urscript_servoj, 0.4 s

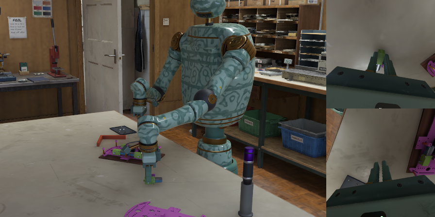R joints 23 19 -39 113 87 -148 145, 363 -133 80, 0 -1 -100, 62 79 -1, 10. L joints 53 16 -9 36 59 -107 3, 559 337 31, -8 -15 -99, -38 -91 17, 18. Torso joints 365. Base. Camera 1201 1593 626, -48 -85 -23, -87 49 1
servoj([0.3937, 0.3272, -0.6838, 1.9683, 1.5148, -2.5767, 2.5285]) # right
rq_move(232) # right
servoj([0.9188, 0.2733, -0.1499, 0.6259, 1.0340, -1.8746, 0.0557]) # left
rq_move(213) # left
set_torso([0.365])
set_base([0.000, 0.000, 0.0000])

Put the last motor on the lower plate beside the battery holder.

servoj([0.8808, 0.2769, -0.0746, 0.8481, 1.1371, -2.1523, 0.2409]) # left
rq_move(254) # left
